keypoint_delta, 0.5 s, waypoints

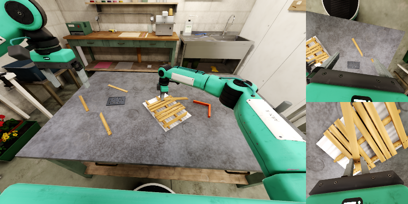R 67 505 573, -5 100 -3, 9 -3 -100, 21. L -314 223 332, 0 100 0, -100 0 5, 110. Base. Camera 599, 0 69 72, 100 0 0

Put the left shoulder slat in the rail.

R409513510493499476506501523 L500500500 B500500500
